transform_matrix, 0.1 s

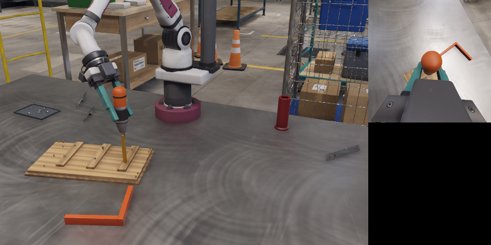R 417 42 930, 21 58 -79, 94 -34 0, 35. Camera 1176 582 1318, -82 -39 -41, -42 91 -1
matrix: 0.272 0.939 0.211 0.417 0.740 -0.345 0.577 0.042 0.615 -0.001 -0.789 0.930; gripper: 0.035

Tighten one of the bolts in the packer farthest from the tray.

matrix: 0.271 0.939 0.211 0.417 0.741 -0.344 0.577 0.042 0.614 0.000 -0.789 0.927; gripper: 0.000
